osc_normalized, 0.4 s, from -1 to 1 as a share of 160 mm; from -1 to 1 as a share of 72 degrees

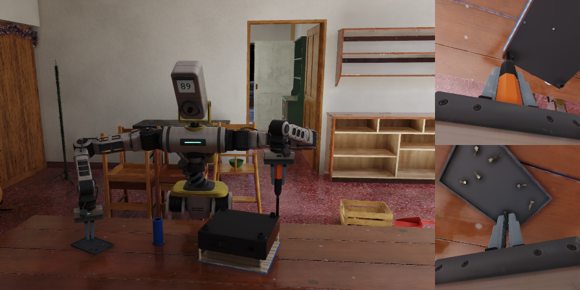R 383 -394 21, 0 0 -100, 46 -89 0, 7. L 369 369 268, 0 1 -100, 2 -100 -1, 27. Base. Camera 1741 262 702, -97 -9 -21, -9 100 -1

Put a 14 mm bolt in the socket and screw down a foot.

[-0.008, 0.004, -0.042, 0.000, 0.000, 0.000, 1.00, 0.011, 0.004, -0.004, 0.000, 0.000, 0.000, 0.86, 0.000, 0.000, 0.000]
